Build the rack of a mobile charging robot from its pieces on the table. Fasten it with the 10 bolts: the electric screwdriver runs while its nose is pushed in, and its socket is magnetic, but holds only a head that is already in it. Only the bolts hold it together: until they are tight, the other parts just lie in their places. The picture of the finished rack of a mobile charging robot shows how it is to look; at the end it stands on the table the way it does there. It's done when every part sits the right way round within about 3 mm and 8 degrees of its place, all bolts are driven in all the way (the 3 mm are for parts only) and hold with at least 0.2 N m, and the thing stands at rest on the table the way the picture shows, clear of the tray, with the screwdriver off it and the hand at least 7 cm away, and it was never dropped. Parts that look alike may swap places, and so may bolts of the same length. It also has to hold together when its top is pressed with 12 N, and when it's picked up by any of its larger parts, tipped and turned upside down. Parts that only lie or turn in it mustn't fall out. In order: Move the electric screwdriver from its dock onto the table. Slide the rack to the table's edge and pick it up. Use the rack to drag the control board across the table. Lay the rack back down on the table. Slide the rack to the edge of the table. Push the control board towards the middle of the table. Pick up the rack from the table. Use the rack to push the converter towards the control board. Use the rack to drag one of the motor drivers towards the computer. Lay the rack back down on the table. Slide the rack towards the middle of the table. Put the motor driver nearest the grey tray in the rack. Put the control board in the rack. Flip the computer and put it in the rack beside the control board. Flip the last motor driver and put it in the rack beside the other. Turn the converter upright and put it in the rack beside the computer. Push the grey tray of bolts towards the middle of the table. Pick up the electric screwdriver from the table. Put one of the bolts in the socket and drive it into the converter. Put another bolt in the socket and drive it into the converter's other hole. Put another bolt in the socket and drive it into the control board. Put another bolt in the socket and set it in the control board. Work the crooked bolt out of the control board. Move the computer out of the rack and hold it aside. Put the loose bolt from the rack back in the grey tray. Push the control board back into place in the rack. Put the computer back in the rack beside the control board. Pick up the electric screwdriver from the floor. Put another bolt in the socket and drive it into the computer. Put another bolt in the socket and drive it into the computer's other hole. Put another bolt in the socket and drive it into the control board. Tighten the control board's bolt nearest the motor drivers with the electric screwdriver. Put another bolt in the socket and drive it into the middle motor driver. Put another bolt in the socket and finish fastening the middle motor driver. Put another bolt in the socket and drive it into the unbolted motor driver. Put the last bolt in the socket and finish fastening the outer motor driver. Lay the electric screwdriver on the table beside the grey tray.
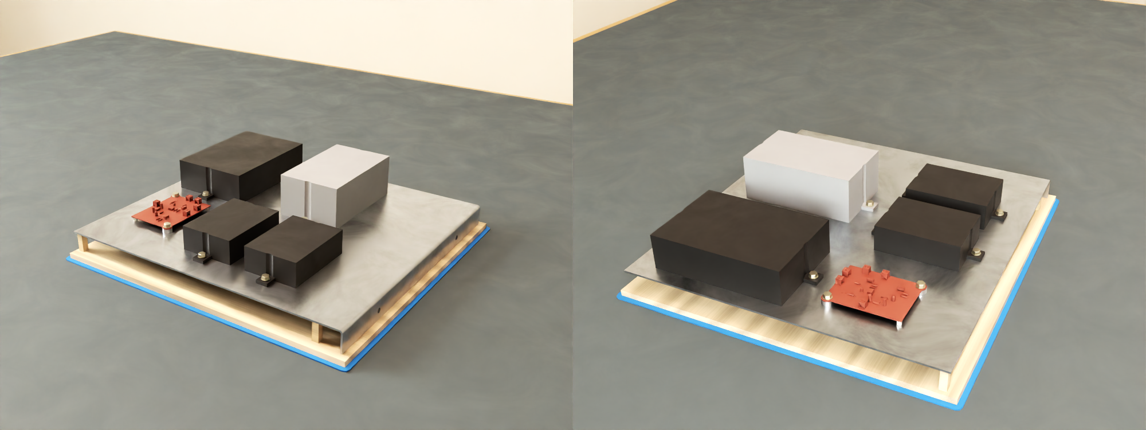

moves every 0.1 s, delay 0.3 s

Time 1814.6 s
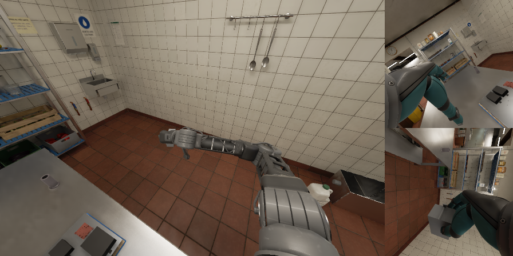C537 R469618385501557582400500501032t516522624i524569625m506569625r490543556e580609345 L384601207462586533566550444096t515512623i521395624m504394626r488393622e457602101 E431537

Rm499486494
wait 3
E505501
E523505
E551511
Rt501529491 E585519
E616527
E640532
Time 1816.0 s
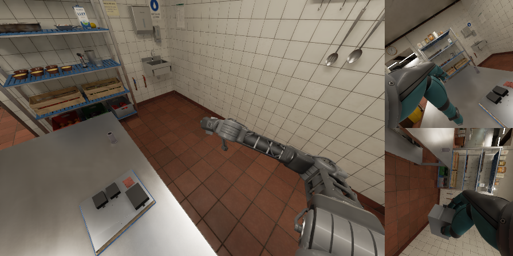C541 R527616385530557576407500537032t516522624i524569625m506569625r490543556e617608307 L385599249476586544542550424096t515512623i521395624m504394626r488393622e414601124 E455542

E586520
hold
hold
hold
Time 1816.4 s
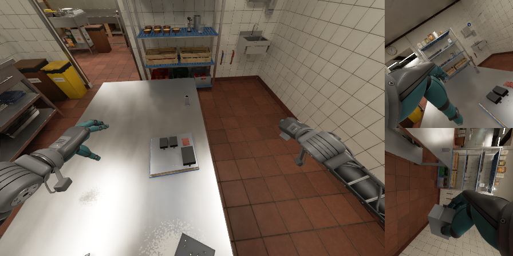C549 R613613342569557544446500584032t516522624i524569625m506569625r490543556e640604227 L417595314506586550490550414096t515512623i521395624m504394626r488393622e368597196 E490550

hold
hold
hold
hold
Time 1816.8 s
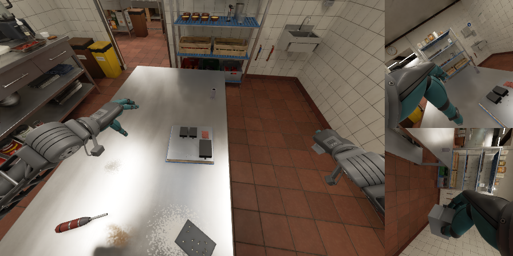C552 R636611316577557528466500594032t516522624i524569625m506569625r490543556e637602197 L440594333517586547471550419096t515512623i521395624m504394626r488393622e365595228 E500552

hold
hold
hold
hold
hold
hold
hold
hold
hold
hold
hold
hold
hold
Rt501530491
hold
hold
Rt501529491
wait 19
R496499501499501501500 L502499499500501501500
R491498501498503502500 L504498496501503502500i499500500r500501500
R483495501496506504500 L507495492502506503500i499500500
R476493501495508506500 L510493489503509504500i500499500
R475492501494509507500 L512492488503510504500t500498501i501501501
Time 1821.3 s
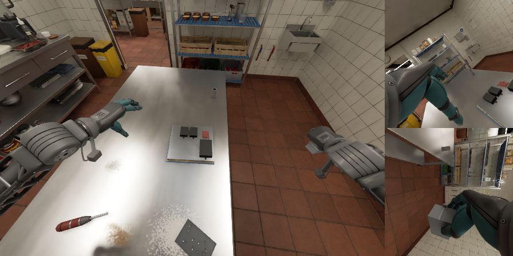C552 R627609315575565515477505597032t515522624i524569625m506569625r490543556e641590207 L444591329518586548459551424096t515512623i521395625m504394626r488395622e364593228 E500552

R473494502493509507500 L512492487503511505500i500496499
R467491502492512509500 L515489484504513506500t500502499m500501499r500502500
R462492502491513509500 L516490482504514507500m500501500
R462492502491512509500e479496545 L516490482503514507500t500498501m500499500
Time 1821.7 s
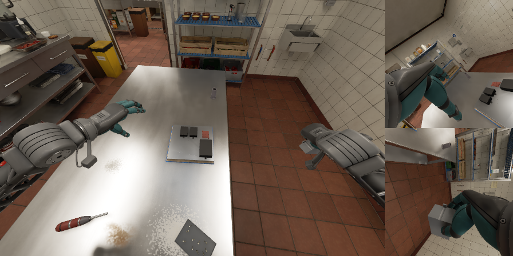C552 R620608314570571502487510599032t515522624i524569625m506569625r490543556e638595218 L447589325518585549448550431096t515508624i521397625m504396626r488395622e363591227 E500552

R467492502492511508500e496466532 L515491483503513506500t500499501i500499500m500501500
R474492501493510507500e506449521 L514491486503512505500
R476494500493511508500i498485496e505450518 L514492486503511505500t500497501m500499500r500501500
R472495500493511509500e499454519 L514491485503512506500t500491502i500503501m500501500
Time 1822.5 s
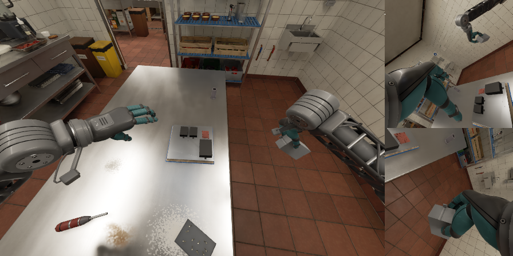C552 R593603314547581466513532594032t515522624i524569625m506569625r490543556e628582247 L459581311521584550420544460093t515505625i521398625m504397625r488398622e364588230 E500552

R466493501491513510500m500486495e482481519 L517491481503515507500t501488499i499507501e510507521
R465491501491513510500e482483518 L517486482504514507500t500502499i500501499m500502499r500501500
R466495501491513510500e482490516 L517491482503514507500t499519498i501498497m500506499r500511500e512505523
R466492500491513510500t503528492e483488514 L516487481504514507500t499529498i501487496m500495499r500501500
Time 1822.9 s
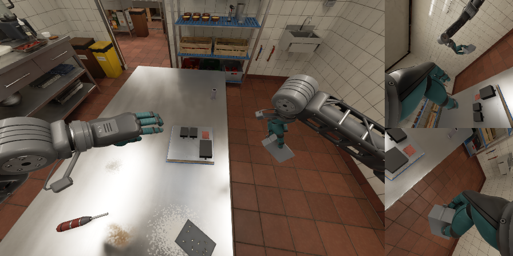C552 R578602313528581448524546585032t515522624i524569625m506569625r490543556e623570255 L466578304522583551409537479059t515481627i521410628m504403626r488400622e366589235 E500552

R467495500491513510500i498486496e485488512 L516491481504515507500t500514498i500494497m500502500r500506500
R468493499491514510500t503527492e486485509 L517488481504515507500t500512499i500491498m500494500r500496500e514495523
R468495499491514510500m500487495e488483507 L517489482504514507500t500504499i500497499m500498500
R470496498491513510500e489486505 L517490482503514507500t500504500r500497500
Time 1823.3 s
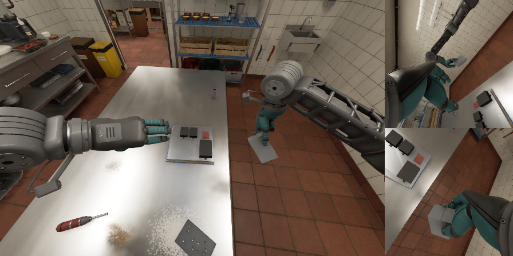C552 R563599313506576435532560573032t515522624i524569625m507569625r490543556e615564262 L473573296524583551404528500067t515492626i521411627m504408625r488406622e370589244 E500552

R469493497492513511500t502528492e491485504 L516488482504515507500t500501500i500501500
R468495497493513511500 L516493484504515508500t500499500r500501500
R464492496496514511500 L516494487504514507500t500498500i500502501m500501500
R460492494501514511500 L516500492503512506500t500499500i500501500
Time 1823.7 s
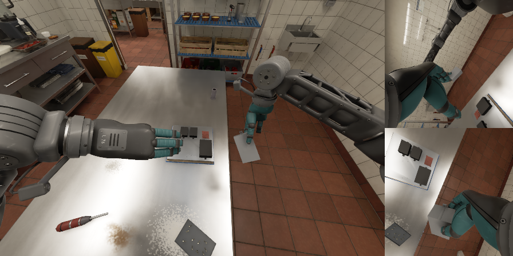C552 R549596311482566427535574558032t516522624i523569625m507569625r490543556e610557265 L480568288526582551404517522084t515503624i521403625m504404625r488403622e376585253 E500552

R457490492505514511500t502527492e502498498 L516506497502509504500
R457490490506514511500 L515515504501505503500
R458489490506514511500 L512521510i500499500
R460490489506514511500 L510524514500500500500
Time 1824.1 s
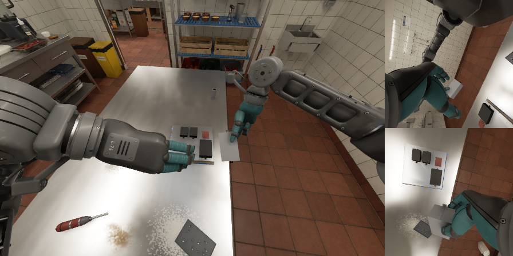C552 R533593310459558429533582547032t515522624i523569625m507569625r490543556e608557267 L486566283528582550409506541082t515502624i521405626m504404625r488403622e384583262 E500552

R464491489506513510500 L509524514
R473493491505510508500 L507520512
R482494494504507506500 L505515509
R491497497t503527492 L502508505
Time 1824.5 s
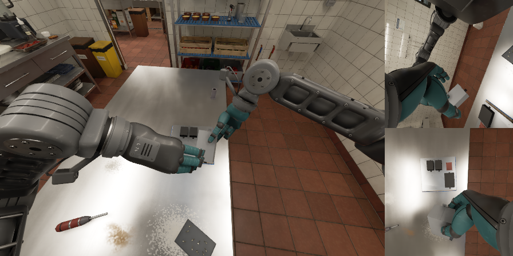C552 R515589306438555445530582548032t515522624i523569625m507569625r490543556e609556266 L492573286528582549411503545082t515502624i521404625m504404625r488404622e388586264 E500552

hold
hold
hold
Rm498487495
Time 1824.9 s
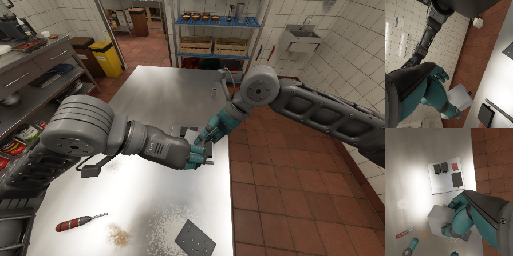C552 R506586304428552455528582550032t515522624i523569625m507569625r490543556e610556265 L494580290528582549411504545082t515502624i521404625m504404625r488404622e389589264 E500552

hold
hold
hold
Rt503528492m500486495
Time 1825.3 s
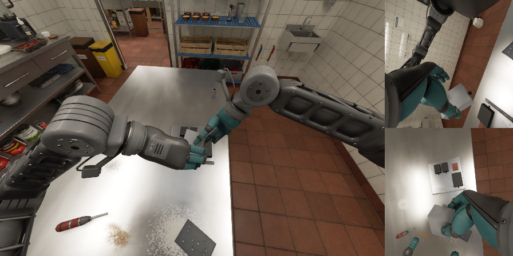C552 R506587304428552455528582550032t516522624i523569625m506569625r490543556e610556265 L494580290528582550411504545082t515502624i521404625m504404625r488404622e389589263 E500552

Rt503529491
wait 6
Rt502528492
hold
hold
hold
hold
hold
Rm499487495
hold
Rt502527492 L501501501t500499500i500501500r500501500
L502506504500499499500
Rt502528492 L504512507499499498500
L505516508499499498500m500501500r500501500
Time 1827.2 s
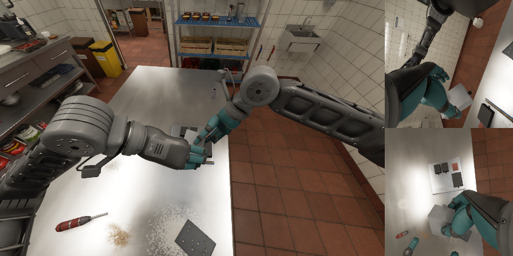C552 R506587304428552455528582550032t516522624i523569625m506569625r490543556e610556265 L494580290528582550411504545082t515502624i521404625m504404625r488404622e389589263 E500552

L506516509499498498500i500501500
L505515509500498498500t500499500m500501500
L505514508500498498500m500501500
L503509505
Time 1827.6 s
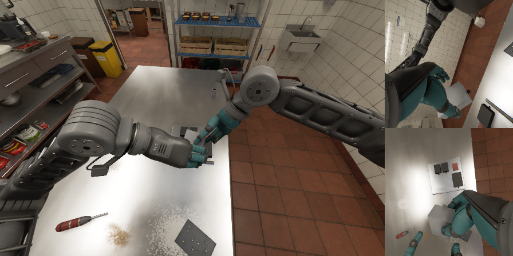C552 R506587304428552455528582550032t516522624i523569625m506569625r490543556e610556265 L495584292529582549410506544081t515501624i521405625m504405625r488404622e389592263 E500552

hold
Rm500487495
Lt500495500i500507500m500506500r500505500
Rt502527492 Lt500489500i500513500m500512500r500511500
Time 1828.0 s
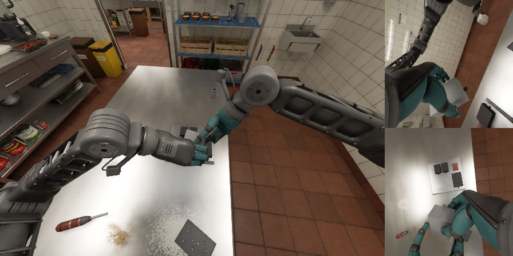C552 R506587304428552455528582550032t515522624i523569625m506569625r490543556e610556265 L497589295530582549409508542079t515500625i521406625m504406625r488405622e389595262 E500552

Lt500489500i500512500m500512500r500511500
Lt500489500i500506500m500511500r500511500
Lt500497500i500505500m500505500r500505500
Lt500495500m500502500r500506500
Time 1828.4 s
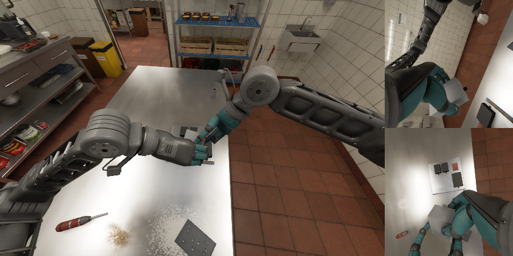C552 R506587304428552455528582550032t515522624i523569625m506569625r490543556e610556265 L497589295530581550409508542063t515493625i521416625m504414625r488413622e389595262 E500552

Lt501476496i500514498m500506498r500503499
Lt503459489i499522496m500511497r500506499
Lt504454485i499526494m500513496r500507499
Lt503454484i499529493m500516496
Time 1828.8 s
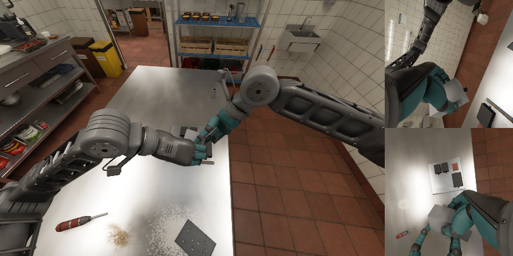C552 R506587304428552455528582550032t516522624i523569625m506569625r490543556e610556265 L497589295530581550409508542055t515489625i521420625m504419626r488419622e389595262 E500552

Lt503455485
Rt501528492 Lt502460488i500526495m501515497
Lt501466491i500522496m501512498r501505499
Lt500474495i500517498m501509499r501504499
Lt499483497i500512499m500507499r500503500
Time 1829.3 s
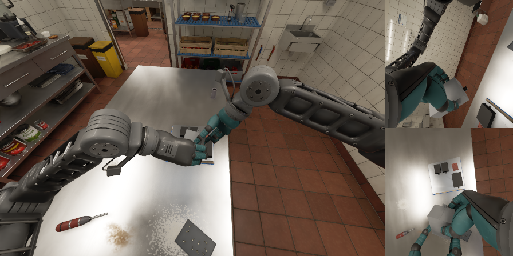C552 R506586304428552455528582550032t516522624i523569625m506569625r490543556e610556265 L497589295530581550409508542051t516486625i520420625m503420625r487420622e389595262 E500552

Ri499486496 Lt498489498i500509499m500505499r500502500
R500500500t500514497i499493498m500493498 Lt498491499i500507499r500501500
Rt501500500i499500500m500499500 Lt499486499i500509499m500506499r500502500
Rt500498500i500502500m500502500 Lt501475496i500514498m500508498r500503500
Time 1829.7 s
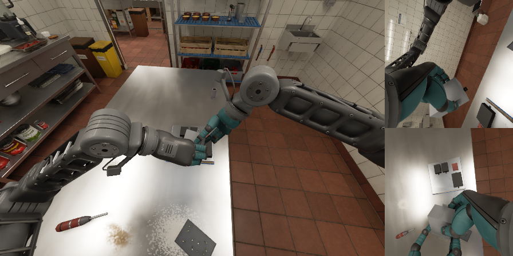C552 R506587304428552455528582550032t516522625i523569625m506569625r490543556e610556265 L497589295530581550409508542053t516487624i521420626m504419625r488419622e389595262 E500552

Rt500496500i500504500m500504500 Lt503461490i500521496m500512497r500505499
Rt499491500i500510500m500510500r500499502 Lt504453485i499526494m501515497r500506499
Rt499491500i500512500m500512500r500498506 Lt504455486r500506499
Rt500494500i500507500m500508500r500497507 Lt503457487
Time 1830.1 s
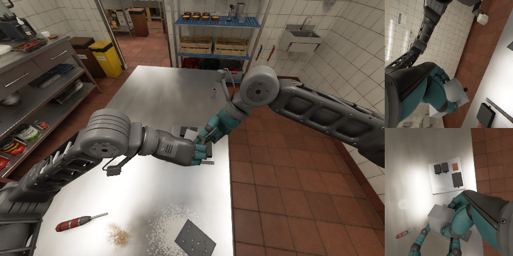C552 R506587304428552455528582550037t516520625i523572625m506571626r490543556e610556265 L497589295530581550409508542053t515488624i521421625m504420625r488419622e389595262 E500552

Rt500499500m500502500r500498506 Lt501462490i500523496m500513497
Rr500499504 Lt500469493i500519497m500510498r501504500
Ri501499500 Lt499477496i500514498m500508498r501503500
R504497503r500500502 Lt498483498i500511499m500506499r500502500
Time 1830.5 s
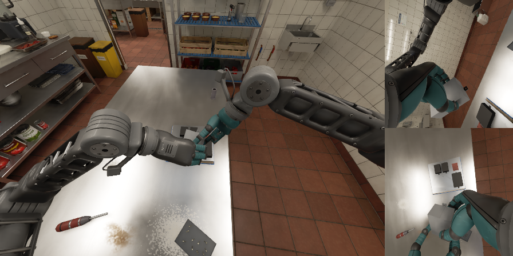C552 R506587304428552455528582550056t515511625i523582625m506582626r490541562e610556265 L497589295530582550409508542051t517487625i520421625m504420625r487420622e389596262 E500552

R510492507e504495496 Lt497487498i500508499m500505499r500501500
R518486512 Lt497488498i500507499m500504499
R525482516 Lt499481498i500510499m500506499r500502499
R526482516t500496500i500504500m500504500 Lt501471495i499515498m500509498r500503499
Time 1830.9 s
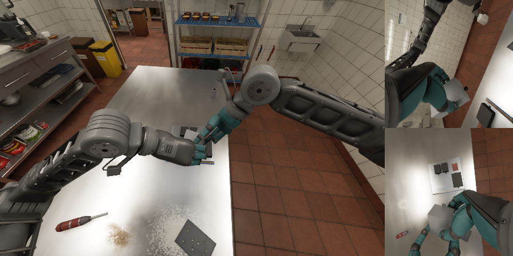C552 R507586304428552455528582550055t515512625i524582625m506582626r490540566e610556265 L497589295530582550409508542053t516489625i521421625m504420626r488420622e389596262 E500552

R521485512 Lt502459489i499522496m500513497r500505499
R513491507 Lt502458489i499523495
Lt502460489m501513497
R501500501 Lt502462490i500522495m501512497
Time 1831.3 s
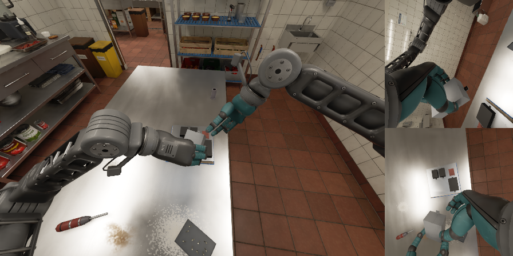C552 R516579310428552455528582550058t515510625i524583626m506583626r490540566e613554263 L497589295530582550409508542052t515488624i521421625m504420626r488420622e389596262 E500552

Lt501467492i500519496m501511497r501504500
Lt500472495i500516498m500509498r501503500
Lt500478496i499512498m500507498r500502500
Lt499481498i499511499
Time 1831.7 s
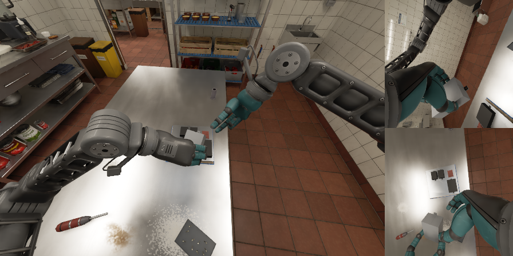C552 R519578312428552455528582550062t515508625i524585625m506585626r490540566e613554262 L497589295530582550409508542052t515488624i521421625m504420626r487420622e389596262 E500552

Lt499483498i499510499m500506499
Lt500480497i500512498m500507498
Lt500472495i500515498m500509498r500503499
Lt501465492i500519497m501511498r500504499
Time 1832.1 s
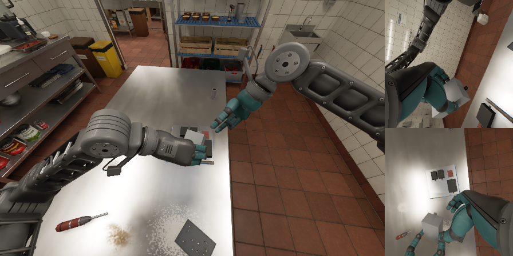C552 R519578312428552455528582550062t515508625i524585625m506585626r490540566e613554262 L497589295530582550409508542053t515489625i521421625m504420625r488420622e389596262 E500552

Lt502462490i499521496m501512497
hold
Lt501465491i499520496m500511497
Lt501467492i500519496
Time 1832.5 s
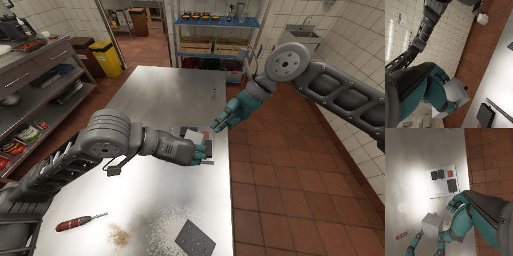C552 R519578312428552455528582550062t515508625i524585625m506585626r490540566e613554262 L497589295530582550409508542052t515488624i521421625m504421626r487420621e389596262 E500552

Lt500471494i500517497m500509498
Lt500474495i500515498r501503500
Lt499477496i500513498m500507498r501502500
Lt499480497i500511498
Lt499481498i499511499m500506499r500502500
Lt499479497m500507499
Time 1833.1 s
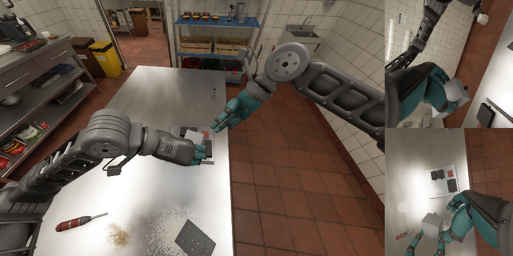C552 R519578312428552455528582550062t515508625i524585625m506585626r490540566e613554262 L497589295530582550409508542052t516488624i521421625m504421626r488420621e389596262 E500552

Lt500472495i499515498m500508498
Lt501466492i500519496m501511497r500504499
Lt501465492i500520496
hold
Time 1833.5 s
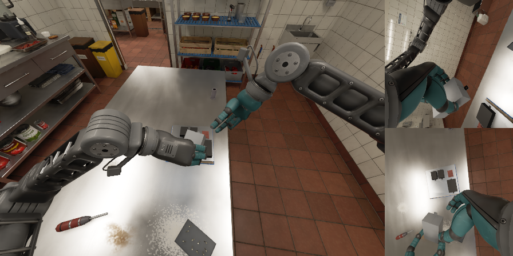C552 R519578312428552455528582550062t515508625i524585625m506585626r490540566e613554262 L497589295530582550409508542053t515489624i521421625m504420626r488420622e389596262 E500552

Lt501466493i499519497
Lt501468493i499518497m500510498r500503500
Lt500470494i499516497m500509498
Lt500473495i500515498
Lt500475496i500514498m500508498r500502500
